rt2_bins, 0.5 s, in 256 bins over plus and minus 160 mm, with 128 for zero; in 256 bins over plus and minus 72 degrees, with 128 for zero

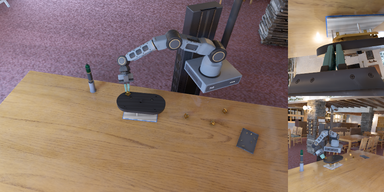R 30 -608 109, 64 -11 -76, 20 98 3, 6. Base. Camera 969 -854 1088, -63 25 -73, 35 94 1

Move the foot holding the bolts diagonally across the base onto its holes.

0 128 128 128 128 128 128 198 128 128 128
